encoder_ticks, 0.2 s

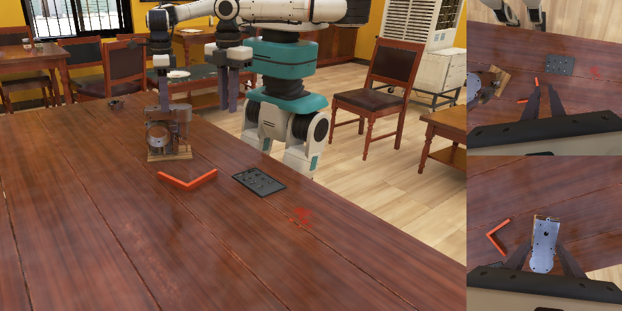R joints 80 15 -80 72 -101 94 90, 533 -64 181, 0 0 -100, -55 -84 0, 68. L joints 94 40 -93 93 -87 90 -120, 497 201 232, -1 0 -100, -13 99 0, 21. Torso joints 409. Base. Camera 1152 904 553, -62 -65 -44, -72 69 1
2961,2218,1133,2870,898,3116,3067,68,3121,2506,991,3104,1061,3072,681,21,409,0,0,2048

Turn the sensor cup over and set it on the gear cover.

2967,2218,1136,2872,902,3122,3069,68,3121,2506,991,3104,1061,3072,681,21,409,0,0,2048
